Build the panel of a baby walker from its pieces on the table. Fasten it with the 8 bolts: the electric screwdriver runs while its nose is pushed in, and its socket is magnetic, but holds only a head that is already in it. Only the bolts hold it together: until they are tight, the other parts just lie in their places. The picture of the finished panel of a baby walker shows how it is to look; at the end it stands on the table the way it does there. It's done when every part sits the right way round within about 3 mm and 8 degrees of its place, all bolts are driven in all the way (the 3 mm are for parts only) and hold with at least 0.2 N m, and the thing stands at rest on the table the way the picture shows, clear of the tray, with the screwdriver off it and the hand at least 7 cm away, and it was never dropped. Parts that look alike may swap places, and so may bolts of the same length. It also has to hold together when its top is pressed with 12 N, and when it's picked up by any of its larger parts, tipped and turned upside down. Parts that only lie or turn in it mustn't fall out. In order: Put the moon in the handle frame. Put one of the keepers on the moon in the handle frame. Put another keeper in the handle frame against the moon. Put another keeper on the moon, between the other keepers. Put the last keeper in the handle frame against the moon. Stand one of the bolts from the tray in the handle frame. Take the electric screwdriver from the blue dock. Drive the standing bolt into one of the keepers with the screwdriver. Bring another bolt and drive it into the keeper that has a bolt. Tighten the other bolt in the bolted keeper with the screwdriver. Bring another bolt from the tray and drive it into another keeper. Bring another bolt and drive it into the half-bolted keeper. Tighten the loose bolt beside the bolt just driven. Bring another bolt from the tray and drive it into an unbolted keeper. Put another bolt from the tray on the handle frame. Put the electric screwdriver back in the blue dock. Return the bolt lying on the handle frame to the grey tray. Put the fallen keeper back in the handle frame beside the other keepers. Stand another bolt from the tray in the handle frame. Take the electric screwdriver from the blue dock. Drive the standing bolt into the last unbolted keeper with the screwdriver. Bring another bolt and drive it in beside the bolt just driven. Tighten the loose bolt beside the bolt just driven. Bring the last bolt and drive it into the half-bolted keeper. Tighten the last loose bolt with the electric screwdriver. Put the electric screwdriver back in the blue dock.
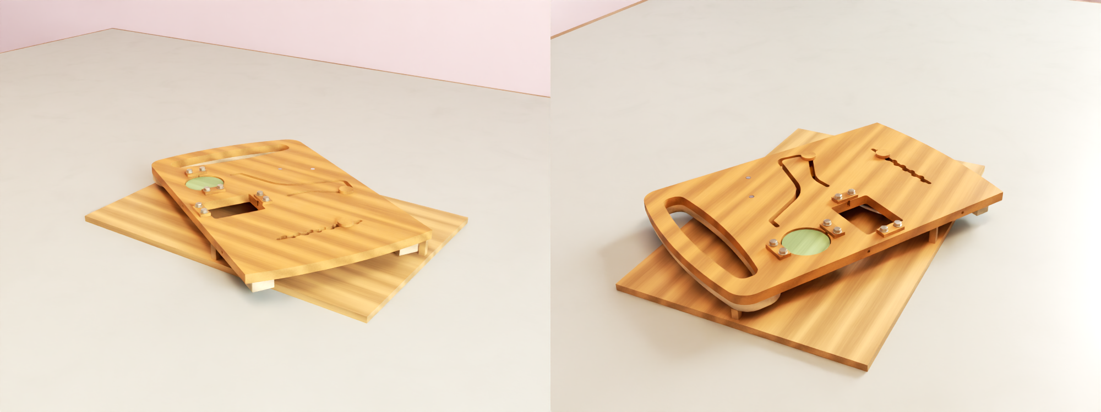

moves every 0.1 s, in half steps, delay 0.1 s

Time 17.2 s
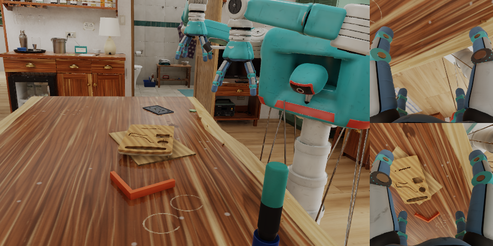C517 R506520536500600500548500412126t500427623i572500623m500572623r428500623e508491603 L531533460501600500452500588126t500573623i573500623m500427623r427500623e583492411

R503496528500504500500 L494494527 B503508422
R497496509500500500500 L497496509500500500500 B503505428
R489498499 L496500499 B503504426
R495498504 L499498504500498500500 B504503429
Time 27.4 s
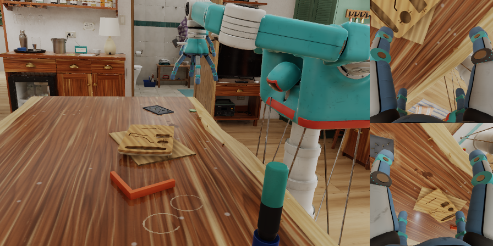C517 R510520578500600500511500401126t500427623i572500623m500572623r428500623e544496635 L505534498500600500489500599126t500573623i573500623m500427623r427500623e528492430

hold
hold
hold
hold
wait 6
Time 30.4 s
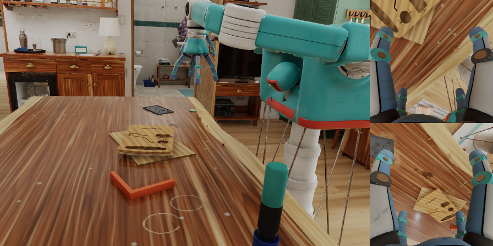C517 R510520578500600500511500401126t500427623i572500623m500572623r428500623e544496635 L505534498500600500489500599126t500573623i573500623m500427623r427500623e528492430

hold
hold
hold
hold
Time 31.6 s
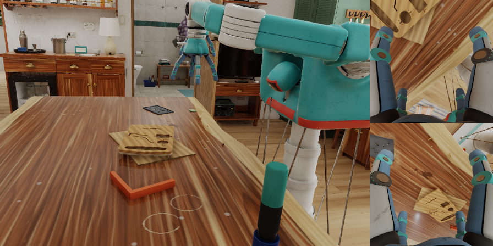C517 R510520578500600500511500401126t500427623i572500623m500572623r428500623e544496635 L505534498500600500489500599126t500573623i573500623m500427623r427500623e528492430

hold
hold
hold
Ri501500499r499500499
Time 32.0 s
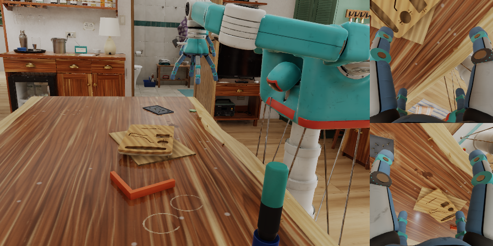C517 R510520578500600500511500401126t500427623i572500623m500572623r428500623e544496635 L505534498500600500489500599126t500573623i573500623m500427623r427500623e528492430

Ri507500497r493500497
Ri512500494r488500494
Ri519500489r481500489
hold
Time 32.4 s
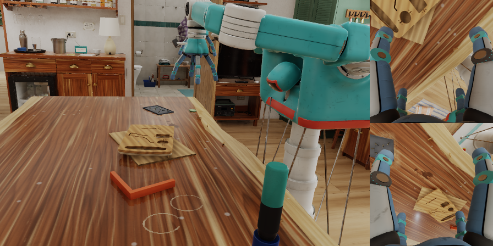C517 R510520578500600500511500401126t500427623i578500621m500572623r422500621e544496635 L505534498500600500489500599126t500573623i573500623m500427623r427500623e528492430

Ri511500492r489500492
Ri507500494r493500494
Ri504500496r496500496
hold
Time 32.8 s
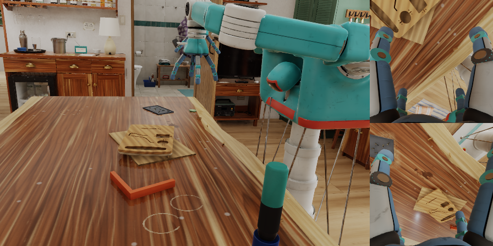C517 R510520578500600500511500401126t500427623i594500611m500572623r406500611e544496635 L505534498500600500489500599126t500573623i573500623m500427623r427500623e528492430

hold
hold
Li502500499r498500499
Li509500496r491500496
Li514500492r486500492
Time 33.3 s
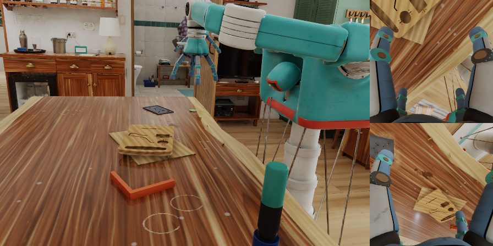C517 R510520578500600500511500401126t500427623i596500608m500572623r404500608e544496635 L505534498500600500489500599126t500573623i574500623m500427623r426500623e528492430

Li515500491r485500491
Li513500491r487500491
Li512500492r488500492
Li507500495
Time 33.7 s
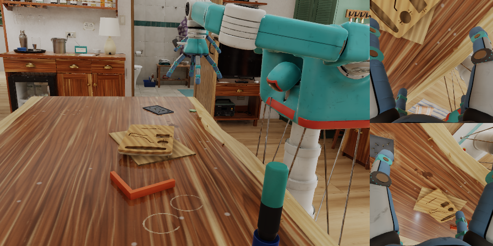C517 R510520578500600500511500401126t500427623i596500608m500572623r404500608e544496635 L505534498500600500489500599126t500573623i589500614m500427623r411500614e528492430

Li504500497
hold
hold
hold
Li501500499
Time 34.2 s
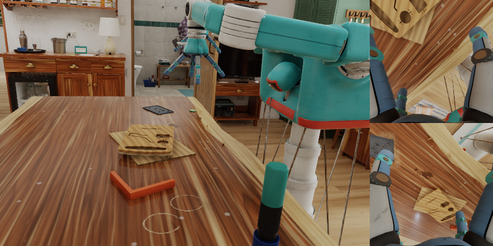C517 R510520578500600500511500401126t500427623i596500608m500572623r404500608e544496635 L505534498500600500489500599126t500573623i595500609m500427623r404500609e528492430

hold
hold
hold
hold
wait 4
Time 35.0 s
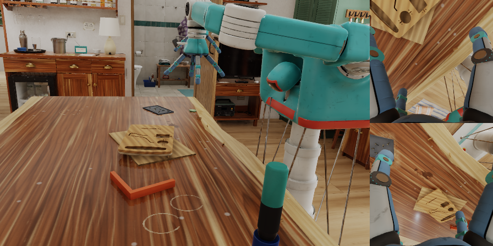C517 R510520578500600500511500401126t500427623i596500608m500572623r404500608e544496635 L505534498500600500489500599126t500573623i595500609m500427623r404500609e528492430

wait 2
R503500501t500504500m500496500 L504498499t500495500i501500499m500504500
R503508508500496500500t500505501i499500501m500494502r501500501 L506502494t500495501m500507502r501500501
R503516516500492500500t500508503i497500502m500488504r503500503e524490515 L508504487t500492503i498500502m500513504r505500504
R503526522500490500500t500510502i495500504m500485503r505500504e537482522 L512506479t500490502i495500504m500515503
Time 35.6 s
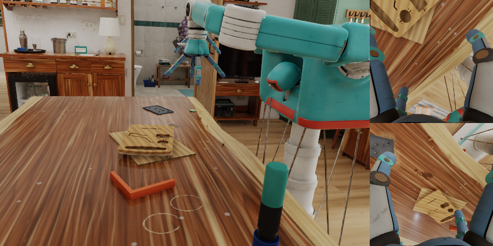C517 R510522579500600500513500401123t500431624i596500609m500568624r404500609e545496636 L505534497500600500489500599123t500568624i595500610m500432624r404500609e528493430

R504532526500488500500t500506501i495500504m500491502r505500504 L517508473500502500500t500494501i493500505m500509502r505500504
R502534527500488500500t500505501i495500504m500492501r505500504 L515510470t500495500i494500505m500508501r505500504
R501534527500486500500t500501500i495500504m500498500r505500504 L513510470i494500504m500502500r505500504
R501538529500484500500t500504500i494500504m500494500r506500504 L514510472t500496500i494500504m500506500r506500504
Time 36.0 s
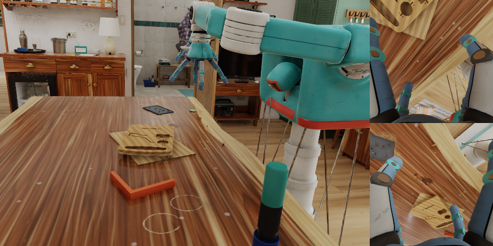C517 R510529585500600500522500402103t500440626i590500613m500556627r410500613e552494640 L508537491500600500490500599101t500560626i588500615m500444627r411500614e528495423

R502546533500482500500t500502499i494500504m500498499r506500504 L515512470500502500500t500498499m500502499r506500504
R501556540501476502500t500505499i494500503m500494499r506500504e542492518 L518514465t500495499i495500503m500506499r506500504
R500564546501468502500t500503499i494500503m500498498r506500503 L524518456m500503498r506500503
R502568550500462500500t500507499i495500503m500493498r506500503 L531526441500502500500t500493499m500507498r504500502
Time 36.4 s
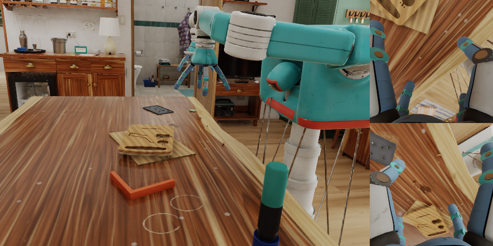C517 R510541593500600500538500408092t500444625i583500618m500550626r417500618e560494644 L511541484500600501490500600091t500555625i582500619m500450626r417500619e529497416

R502568552500458500500t500508499m500492498r506500503 L535534427500504500500t500492499i498500501m500508498r503500501
R503568554500454500500t500509499i497500502m500491498r505500502 L539538420500504500500t500490499i498500501m500510498r503500502
R505568553500456500500t500511498i496500502m500489497r504500502 L542536417499504498500t500489498m500512497r504500502
R506572555501460502500t500511498i496500502m500489497r502500501 L541536415499504498500t500490498i498500501m500511497
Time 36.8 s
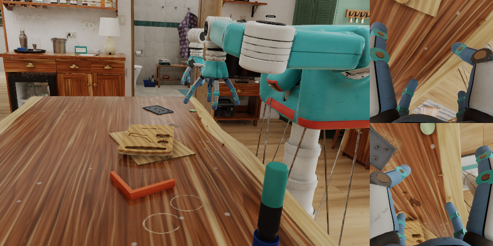C517 R511557604501600500566500425074t500454624i579500620m500541624r423500621e568493646 L519549468500600501493499600071t500545624i580500620m500460624r422500621e535502400

R503574554501466502500t500511498m500489498 L538536416500504500500t500489498m500511498r501500500
R500572552500472500500t500509498m500491498 L536538419500504500500t500492498m500508498r501500500
R500570551500476500500t500506498m500494498 L538540418497504499500t500495498i499500500m500505498
R501564548501480502500 L538536418498504501500
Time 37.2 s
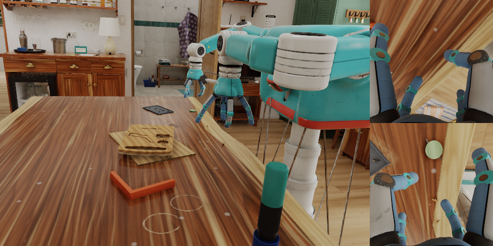C517 R511574616501600500582499443049t500467621i576500622m500529621r425500622e571495648 L527558449500600501496499600047t500532621i578500621m500471621r424500622e547506382

R502552539501486502500t500501499 L538534418500504500500t500499499i499500500
R501532527500492500500t500501499m500499499 L535536421500504500500t500499498i498500501m500501498
R501516516500496500500t500501498m500499498 L533536422500504500500
L534536419500504500500
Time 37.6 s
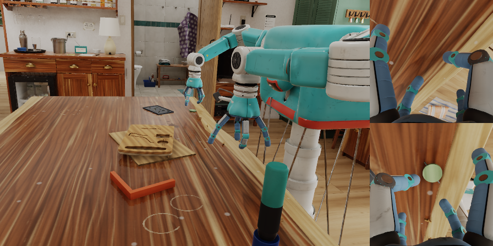C517 R511585624501600500587499451044t500469620i575500622m500527619r425500622e571499648 L535567431500600501499499600043t500531619i576500621m500474619r425500622e564508367

L538536416500504500500t500499498m500500498
Rt500501498m500499498 L538534418500504500500
L541532419499504498500t500499498m500501498
Rt500501498 L543532419499504498500t500499498m500501498
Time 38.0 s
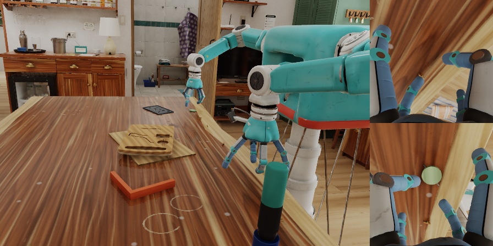C517 R511585624500600500587500451041t500471617i575500622m500525617r425500622e571499648 L544576411500600501503499600041t500529617i576500622m500474616r425500622e589502357

R500496500t500494500i511500494m500506498r489500494 L542532423t500497497m500508491
Rt500501497i521500487m500501495r479500487 L538530431500502500500t500492493m500508491
Rt500504495i516500490r484500490 L531524446t500492492
Ri511500491r489500492 L520516464t500495495m500502498
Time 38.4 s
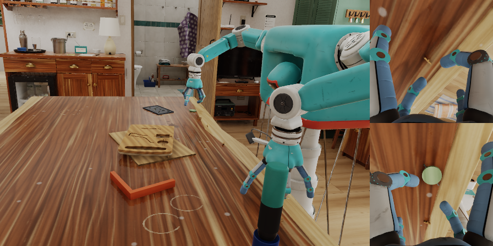C517 R511585624500600500587500451042t500471614i592500612m500527612r408500612e571499648 L552583396501600501504499600026t500522610i575500622m500482607r425500622e602495356

L510508480t500493498m500506499
Ri503500497r497500497 L506502492498500501500m500505500
hold
Lt500503503i511500494m500495504r489500494
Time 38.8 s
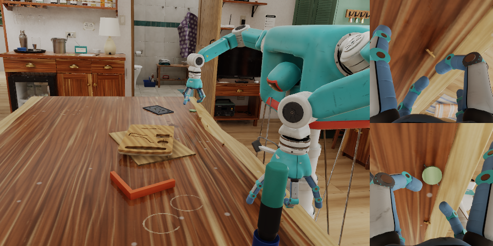C517 R511585624500600500587500451039t500474611i592500612m500526611r405500610e571499648 L554585393500600500505500600016t500516608i575500622m500486607r425500622e603494356

Ri506500495r497500497 Li521500486r479500487
Rr497500497 Lr484500490
Ri503500497 Li511500492r489500491
Ri502500498 Li505500496r495500496
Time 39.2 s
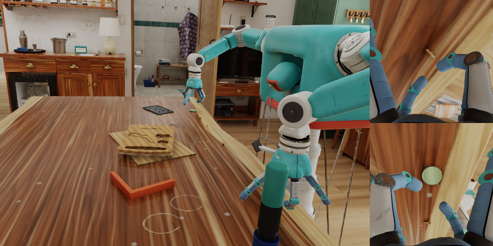C517 R511585624500600500587500451039t500474611i596500609m500526611r407500611e571499648 L554585393500600500505500600024t500519611i594500611m500481611r408500612e603494356

hold
Ri502500498
Ri503500497
hold
hold
Ri502500498
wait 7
R500498500
R501504502500504500500
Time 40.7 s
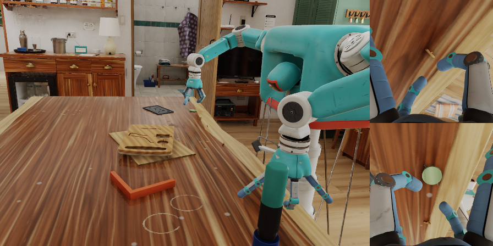C517 R511585624500600500587500451039t500474611i594500611m500526611r407500611e571499648 L554585393500600500504500600025t500520611i597500608m500481611r404500608e603494356

R499510503500510500500
R499520504500516500500
R501526504500520500500
R502530506500522500500
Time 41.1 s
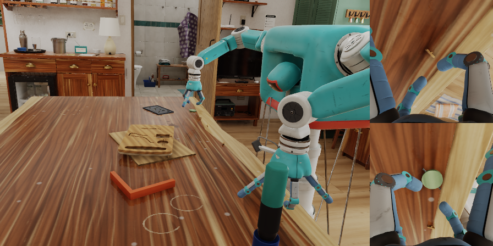C517 R511589625500600500583500444039t500474611i594500611m500526611r407500611e571502648 L554585393500600500504500600025t500520611i597500608m500481611r404500608e603494356

R502530506500520500500
R501524504500514500500
R501518502
R501512502
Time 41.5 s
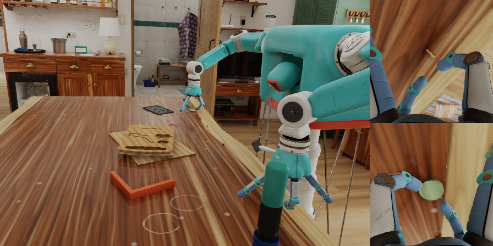C517 R511596626501600500575499434039t500474611i594500611m500526611r407500611e570506648 L554585393500600500504500600025t500520611i597500608m500481611r404500608e603494356

R503508501
R500504500
R500502500
hold
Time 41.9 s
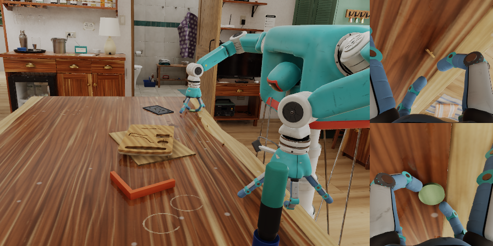C517 R511597626500600500575500434038t500474611i594500611m500526611r407500611e569508648 L554585393500600500504500600025t500520611i597500608m500481611r404500608e603494356

R502502499
hold
Rt500499501m500501501
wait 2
R502500499
R500498500
R500496500t500504501m500496501
hold
Rt500505500m500495500
